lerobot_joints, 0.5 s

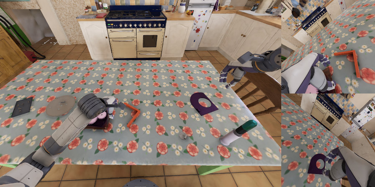R joints 88 83 -73 116 76 -72 35, 507 -390 1052, 0 0 -100, 100 -1 0, 25, tips 15 27 125, 23 66 125, 7 67 125, -10 40 66, -21 39 59. L joints 22 31 -33 130 18 -97 45, 469 151 873, 2 -4 -100, -100 2 -2, 57, tips 15 -11 124, 24 -83 126, 6 -83 125, -10 -40 66, -22 -39 59. Torso joints 667. Base. Camera 130 2 1379, 68 0 -73, 0 -100 0
{"right_j1.pos": 87.9, "right_j2.pos": 82.7, "right_j3.pos": -73.3, "right_j4.pos": 115.5, "right_j5.pos": 75.5, "right_j6.pos": -72.5, "right_j7.pos": 34.8, "right_grip.pos": 26, "right_thumb_x.pos": 14.7, "right_thumb_y.pos": 26.8, "right_thumb_z.pos": 124.9, "right_index_x.pos": 23.4, "right_index_y.pos": 66.5, "right_index_z.pos": 124.9, "right_middle_x.pos": 6.6, "right_middle_y.pos": 66.6, "right_middle_z.pos": 125.4, "right_ring_x.pos": -9.8, "right_ring_y.pos": 39.9, "right_ring_z.pos": 66.0, "right_little_x.pos": -21.5, "right_little_y.pos": 39.5, "right_little_z.pos": 59.1, "left_j1.pos": 22.1, "left_j2.pos": 31.3, "left_j3.pos": -32.8, "left_j4.pos": 130.4, "left_j5.pos": 17.6, "left_j6.pos": -97.2, "left_j7.pos": 45.0, "left_grip.pos": 60, "left_thumb_x.pos": 15.0, "left_thumb_y.pos": -10.6, "left_thumb_z.pos": 124.4, "left_index_x.pos": 23.7, "left_index_y.pos": -82.8, "left_index_z.pos": 125.6, "left_middle_x.pos": 5.8, "left_middle_y.pos": -83.1, "left_middle_z.pos": 124.9, "left_ring_x.pos": -9.6, "left_ring_y.pos": -40.4, "left_ring_z.pos": 65.5, "left_little_x.pos": -21.7, "left_little_y.pos": -39.3, "left_little_z.pos": 59.4, "t1.pos": 667.2, "forward.pos": 0.0, "left.pos": 0.0, "turn_left.pos": 0.0}

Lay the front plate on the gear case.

{"right_j1.pos": 87.8, "right_j2.pos": 82.7, "right_j3.pos": -73.3, "right_j4.pos": 115.2, "right_j5.pos": 75.6, "right_j6.pos": -72.3, "right_j7.pos": 34.5, "right_grip.pos": 26, "right_thumb_x.pos": 14.6, "right_thumb_y.pos": 26.0, "right_thumb_z.pos": 124.9, "right_index_x.pos": 23.5, "right_index_y.pos": 67.1, "right_index_z.pos": 125.0, "right_middle_x.pos": 6.6, "right_middle_y.pos": 66.6, "right_middle_z.pos": 125.4, "right_ring_x.pos": -9.8, "right_ring_y.pos": 40.0, "right_ring_z.pos": 66.1, "right_little_x.pos": -21.3, "right_little_y.pos": 39.5, "right_little_z.pos": 59.1, "left_j1.pos": 22.3, "left_j2.pos": 31.1, "left_j3.pos": -33.0, "left_j4.pos": 130.2, "left_j5.pos": 17.4, "left_j6.pos": -97.3, "left_j7.pos": 44.9, "left_grip.pos": 60, "left_thumb_x.pos": 14.8, "left_thumb_y.pos": -11.2, "left_thumb_z.pos": 124.3, "left_index_x.pos": 23.7, "left_index_y.pos": -82.2, "left_index_z.pos": 125.6, "left_middle_x.pos": 5.8, "left_middle_y.pos": -82.8, "left_middle_z.pos": 124.9, "left_ring_x.pos": -9.6, "left_ring_y.pos": -40.4, "left_ring_z.pos": 65.7, "left_little_x.pos": -21.6, "left_little_y.pos": -39.3, "left_little_z.pos": 59.5, "t1.pos": 667.3, "forward.pos": -0.5, "left.pos": -139.8, "turn_left.pos": 0.1}
